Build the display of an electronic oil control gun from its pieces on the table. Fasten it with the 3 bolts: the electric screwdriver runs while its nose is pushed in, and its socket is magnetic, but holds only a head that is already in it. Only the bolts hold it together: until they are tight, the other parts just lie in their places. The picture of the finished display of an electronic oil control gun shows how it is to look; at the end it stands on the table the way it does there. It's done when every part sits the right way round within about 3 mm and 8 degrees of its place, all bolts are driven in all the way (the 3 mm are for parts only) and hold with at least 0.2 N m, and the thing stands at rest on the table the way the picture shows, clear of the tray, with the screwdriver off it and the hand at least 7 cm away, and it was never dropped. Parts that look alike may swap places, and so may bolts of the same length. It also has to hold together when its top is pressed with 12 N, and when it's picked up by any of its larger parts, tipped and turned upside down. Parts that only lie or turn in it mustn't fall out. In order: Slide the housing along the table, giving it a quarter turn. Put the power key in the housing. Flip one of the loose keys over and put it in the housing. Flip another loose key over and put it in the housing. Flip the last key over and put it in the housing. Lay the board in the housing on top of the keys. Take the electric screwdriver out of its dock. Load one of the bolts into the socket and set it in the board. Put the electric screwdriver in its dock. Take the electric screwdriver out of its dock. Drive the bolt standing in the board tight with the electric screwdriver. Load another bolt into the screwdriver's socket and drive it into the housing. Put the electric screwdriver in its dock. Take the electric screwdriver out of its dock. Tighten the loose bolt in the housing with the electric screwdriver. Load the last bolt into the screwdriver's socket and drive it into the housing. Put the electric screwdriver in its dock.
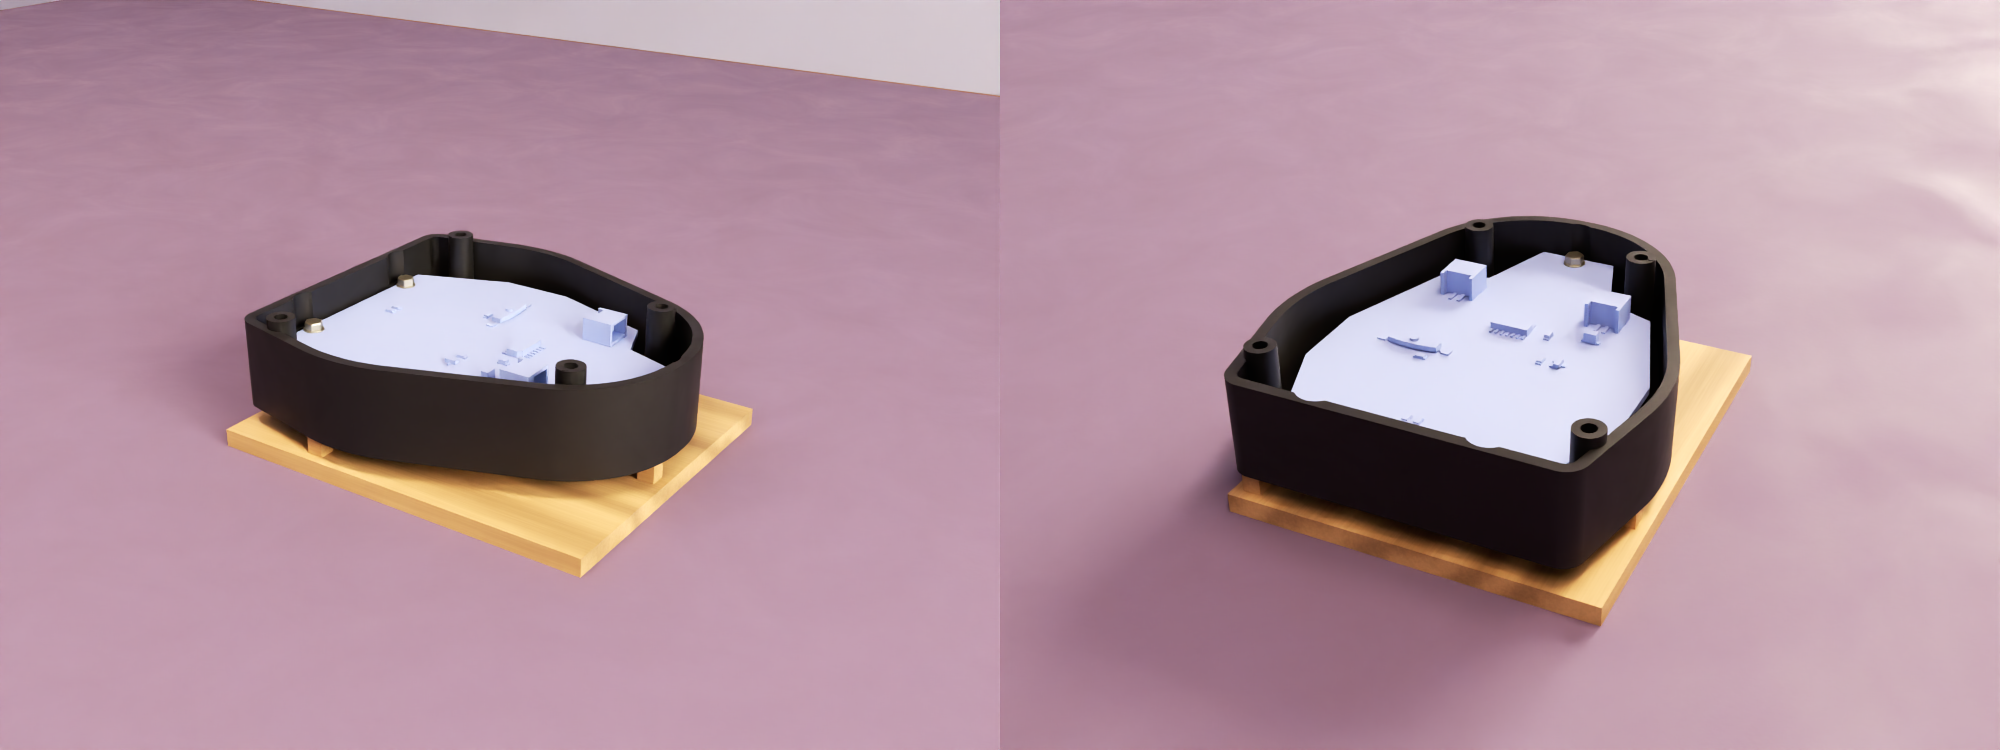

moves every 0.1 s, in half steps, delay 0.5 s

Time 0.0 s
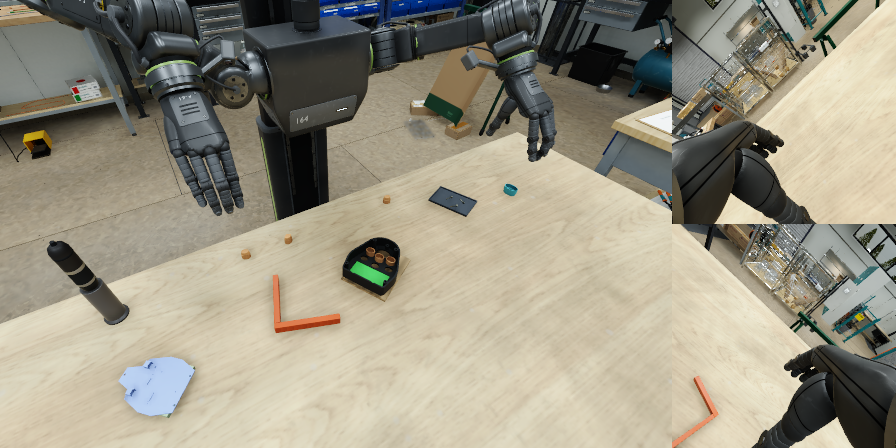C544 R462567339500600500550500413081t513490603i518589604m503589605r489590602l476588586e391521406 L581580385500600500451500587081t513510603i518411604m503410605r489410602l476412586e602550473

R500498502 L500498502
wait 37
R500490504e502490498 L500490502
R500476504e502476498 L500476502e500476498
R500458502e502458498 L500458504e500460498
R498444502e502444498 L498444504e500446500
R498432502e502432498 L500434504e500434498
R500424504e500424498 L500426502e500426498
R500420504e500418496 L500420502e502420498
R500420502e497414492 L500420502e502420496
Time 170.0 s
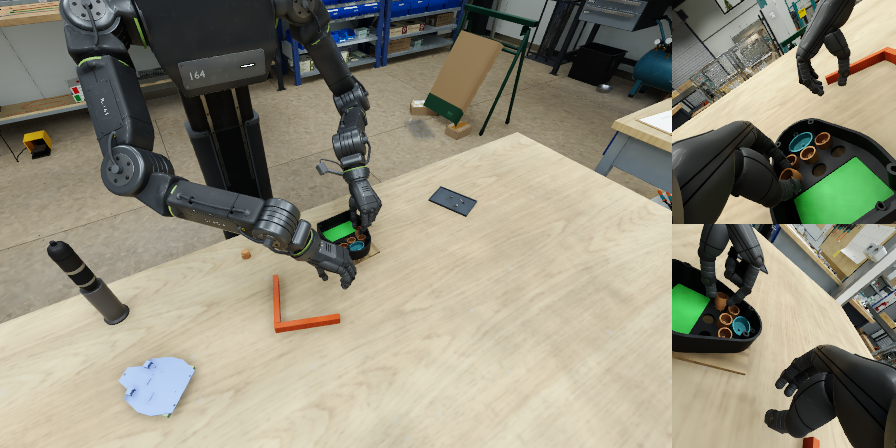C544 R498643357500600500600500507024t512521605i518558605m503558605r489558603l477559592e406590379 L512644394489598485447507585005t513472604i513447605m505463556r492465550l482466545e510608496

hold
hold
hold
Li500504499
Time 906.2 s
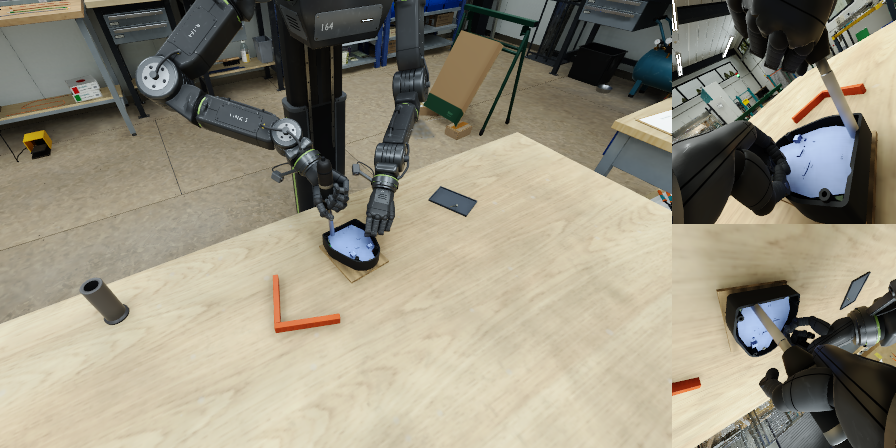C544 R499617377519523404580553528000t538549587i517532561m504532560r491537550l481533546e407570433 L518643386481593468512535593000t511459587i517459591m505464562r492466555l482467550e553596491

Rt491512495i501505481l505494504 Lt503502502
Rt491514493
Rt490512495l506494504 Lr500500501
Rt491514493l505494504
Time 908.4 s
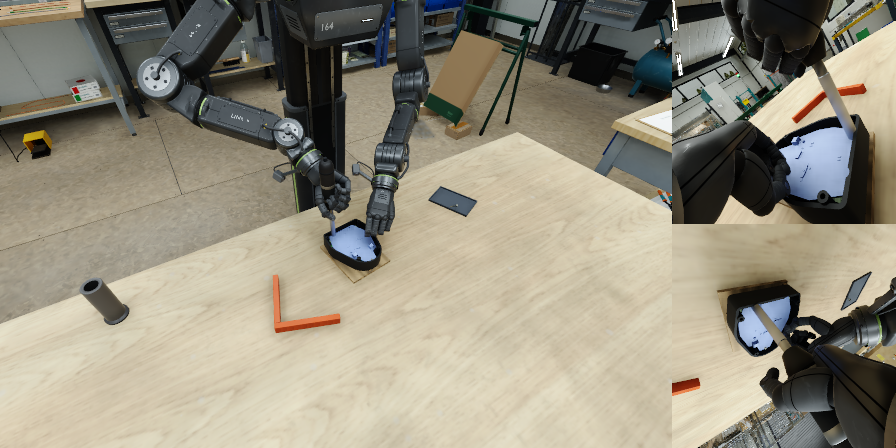C544 R500617377519523405579554529000t538549587i517532561m505532560r491537550l481533546e407570433 L518643386481593468512535593000t511459587i517460591m505464561r492466555l482467549e553596491

Rt491511495
Rt491513494l506495504
Rt491511496
Rt491513494l505495504
Rt491511496l506495504
Rt491513494l505495504
Rt491511495
Rt491513494l506495504
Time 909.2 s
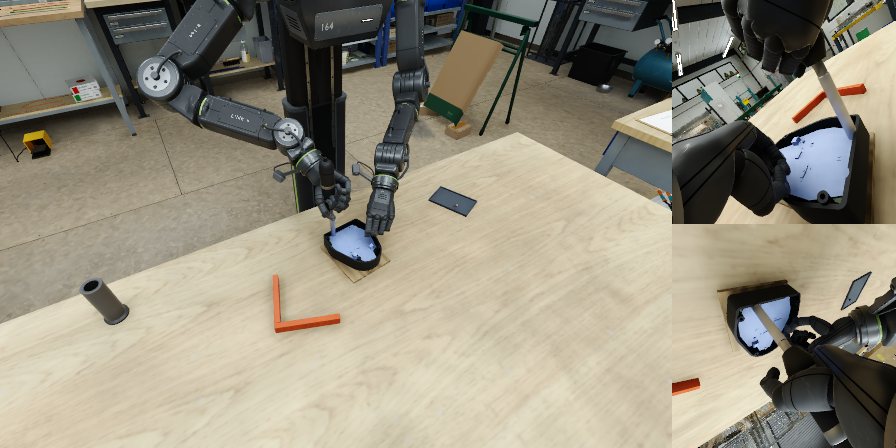C544 R500617377519523405579554529000t537549587i517532561m505532560r491537550l481533546e407570433 L518643386481593468512535593000t511459587i517460591m505464561r492466555l482467549e553596491

Rt491511495
Rt491513494l505495504
Rt491511496r512487493l506495504
Rt491513494l505495504
Rt491511496
Rt491513494l506495504
Rt491511495
Rt491513494l505495504
Rt491511495l506495504
Rt491513494l505495504
Rt491511496
Rt491513494l506495504
Rt491511495
Rt491513494l505495504
Rt491511495l506495504
Rt491513494i502504481l505495504
Rt491511496
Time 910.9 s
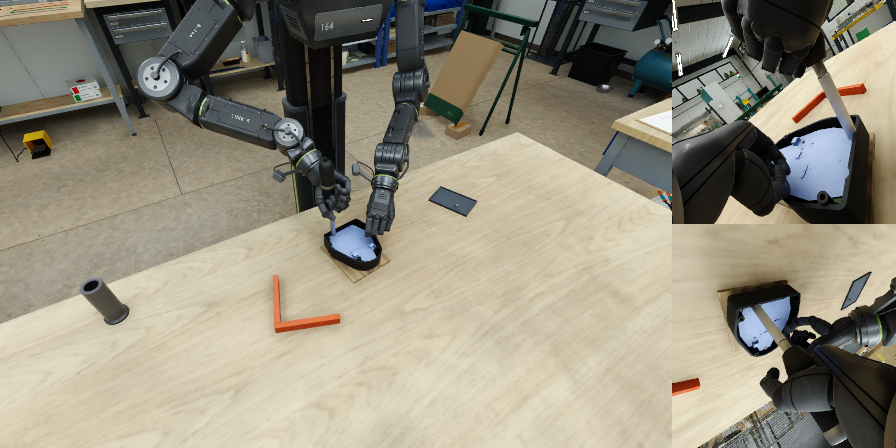C544 R500617377519523405580554529000t537549587i517532561m505532560r491537550l481533546e407570433 L518643386481593468512535593000t511459587i517460591m505464561r492466555l482467549e553596491

Rt492513494l506495504
Rt491511496l505495504
Rt491513494r512488493
Rt491511495l506495504
R500498502502500500500t491513494l505496504 Li500500499
R502500502502500502500t491511495 Li500500499
R502500500504500504500t491513494i501504481
R502502500504500504500t491511496
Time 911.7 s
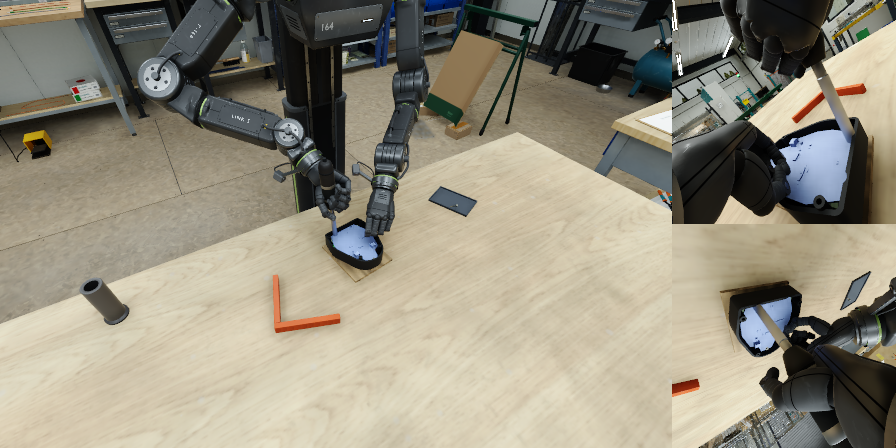C544 R500618377519523405580553528000t538549587i517532561m505532560r491536550l482532546e407570433 L518643386481593468512535593000t511459587i517460591m505464561r492466555l482467549e553596491

R502502500504500504500t491513494 Li500501499r500500499
R502502502504500504500t491511496
R502502500504500504500t491513494 Ll500500499
R502502500502500506500
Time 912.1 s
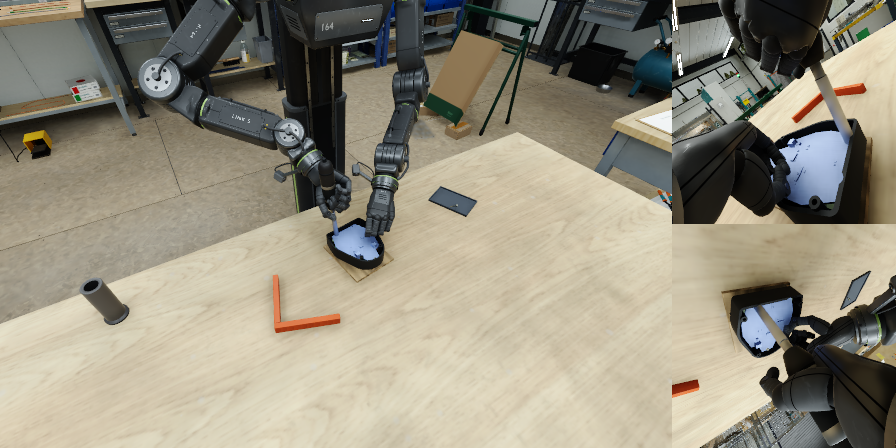C544 R500618377518524405580553529000t538549586i517531561m505532560r491536550l482532546e408570433 L518643386481593468512535593000t511459587i516460591m505464561r492466555l482467549e553596491

R502502500t491511495m500506482 Li500500499
Li500500499
Rt491513494 Ll500500501
Rt491511496l505497503
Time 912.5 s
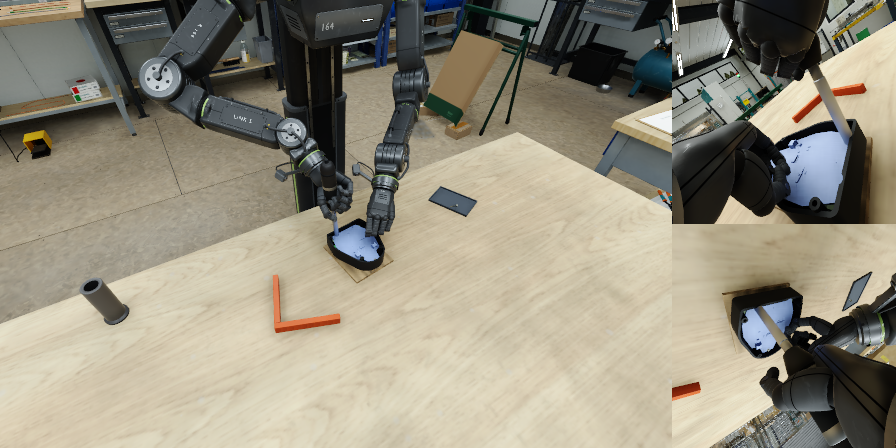C544 R501618377517527405578555530000t538549587i517531561m504532559r491536550l482531547e409570431 L518643386481593468512535593000t511460587i516460591m505464561r492466554l482467549e553596491

Rt491513495l504497503 Ll501500500
Rt490511496
Rl505498503 Lm500499499
Rl504498503
